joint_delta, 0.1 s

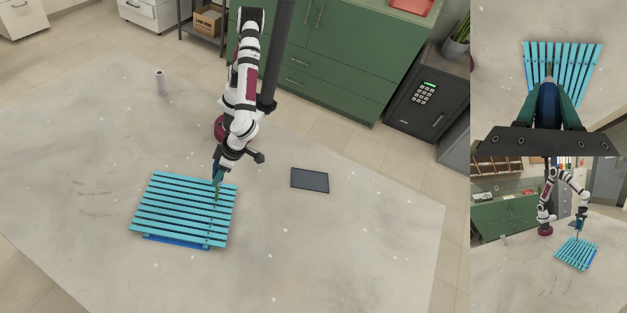R joints -32 23 107 -35 63 96, 341 143 159, 9 -24 -97, 94 34 0, 34. Camera 809 435 902, -59 -30 -75, -54 84 9

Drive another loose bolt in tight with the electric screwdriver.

R499489520500469447466
